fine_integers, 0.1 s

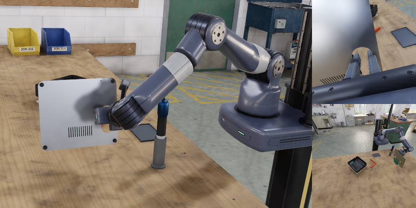R 629 8 168, -3 -92 -38, -100 2 2, 19. Base. Camera 1012 1217 664, -39 -86 -33, -92 39 8
62860,806,16779,14809,-14893,9618,1884,0,0,0

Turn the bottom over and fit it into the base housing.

65947,804,17144,14747,-14981,9843,3581,-3,-13,-1
